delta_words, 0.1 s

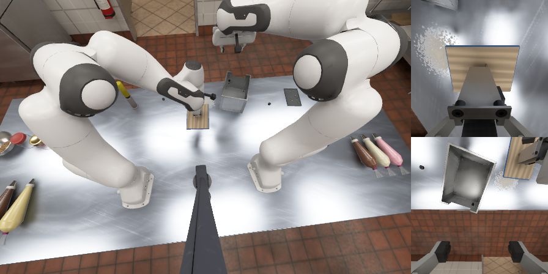R 134 546 720, 0 100 0, -99 0 -11, 80. L -50 759 533, 0 100 0, 1 0 -100, 41. Camera 889, 0 92 39, 100 0 0

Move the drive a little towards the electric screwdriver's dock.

R right 0 L up 10 near 1 tipaway 0 close 10
